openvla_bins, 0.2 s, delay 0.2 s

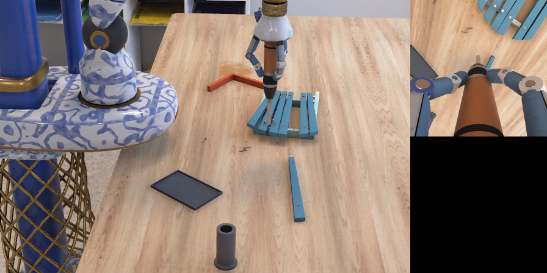R 161 -156 1666, 0 89 46, 98 9 -17, 29, tips 0 -23 146, 21 8 145, -16 14 145. Base. Camera 903, 0 -88 -48

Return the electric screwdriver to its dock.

124 134 117 129 153 141 25 128 128 128 128 128 128 128 128 128 128 128 128
